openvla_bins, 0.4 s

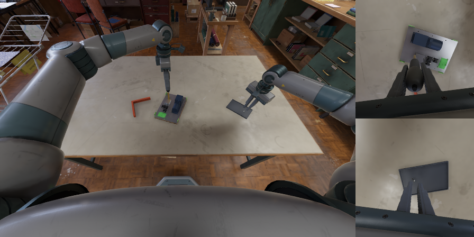R 441 -72 752, 6 46 88, -51 -75 42, 14. L -64 -213 706, 0 55 83, 12 83 -55, 34. Base. Head -1 56. Camera 640, 0 -55 -84

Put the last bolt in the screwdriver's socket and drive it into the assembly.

128 129 127 123 155 179 21 128 128 128 128 128 128 49 128 128 128 128 128
